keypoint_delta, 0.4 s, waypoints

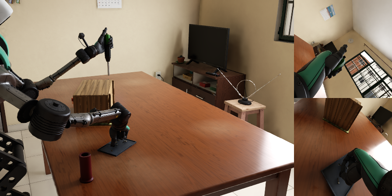R -144 577 1156, -18 98 0, 3 0 100, 0, tips 17 39 106, 19 52 108, 7 45 63, -10 43 56, -22 42 51. L -172 188 1698, 96 -26 13, 17 15 -97, 0, tips 68 -94 78, 21 -38 83, 5 -29 72, -11 -30 72, -29 -44 76. Base. Camera 582, 0 30 95, 100 0 0

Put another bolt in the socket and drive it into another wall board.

R503429491491500525497497524t501504498i501496498m500500501r500500500l501499501 L511474460502503478505503478t496499501i500500498m500498495r500500497l500500499 B500500500
